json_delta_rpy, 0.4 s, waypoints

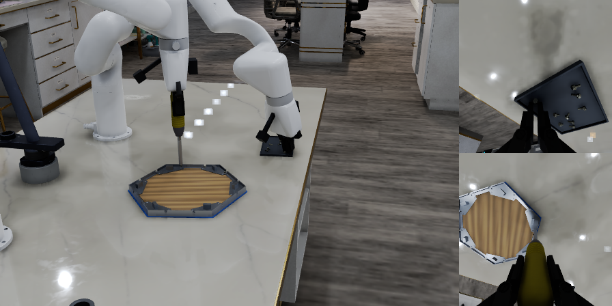R 367 110 192, 0 0 -100, -42 91 0, 34. L 639 288 31, 14 23 -96, -85 53 0, 5. Camera 814 -1153 620, -22 89 -39, 97 23 -2

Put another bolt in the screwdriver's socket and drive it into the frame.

{"right": {"position": {"x": 0.0, "y": 1.0, "z": 3.1}, "rotation": {"roll": 0.0, "pitch": 0.0, "yaw": -0.4}, "grip": 0.00}, "left": {"position": {"x": -0.4, "y": 0.5, "z": -1.7}, "rotation": {"roll": 0.0, "pitch": 0.1, "yaw": 0.1}, "grip": 0.01}}
